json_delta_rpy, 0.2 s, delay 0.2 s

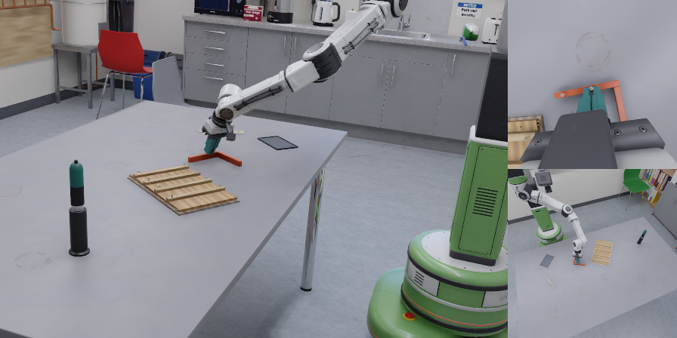R 835 257 38, 37 -19 -91, -50 -87 -2, 6. Base. Camera 59 2062 682, 30 -89 -34, -94 -34 7

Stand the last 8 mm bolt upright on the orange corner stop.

{"arm": {"position": {"x": -0.9, "y": -0.7, "z": -2.4}, "grip": 0.04}}
